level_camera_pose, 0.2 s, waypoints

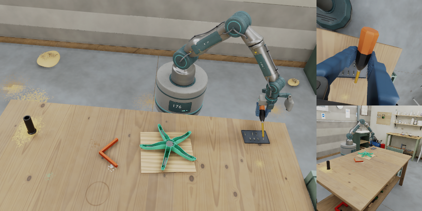R 695 1190 1174, 10 99 10, 99 -9 -12, 31. Base. Camera 1283, 4 70 71, 100 -6 0
R674798544510599510599491488031 B500500500

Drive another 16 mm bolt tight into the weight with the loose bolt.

R667793538514598515596490474022
